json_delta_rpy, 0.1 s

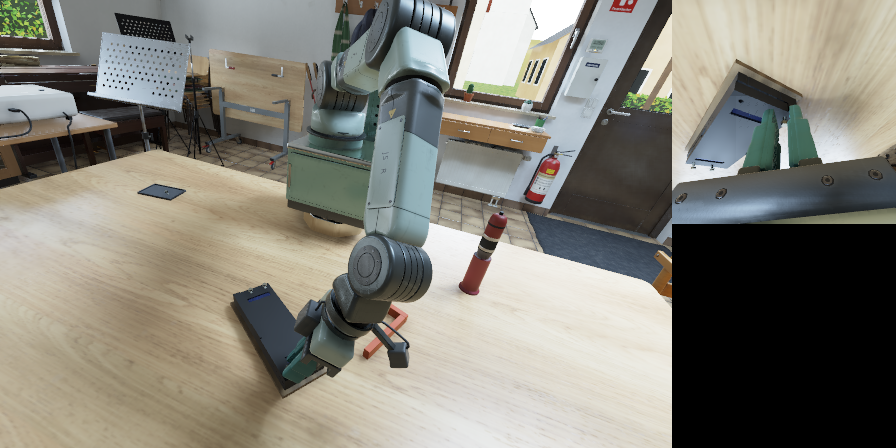R 534 137 48, 11 -42 -90, 97 25 0, 14. Camera 804 250 458, -84 -25 -49, -35 93 12

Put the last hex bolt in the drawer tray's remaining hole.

{"arm": {"position": {"x": 0.0, "y": 0.0, "z": 3.0}}}
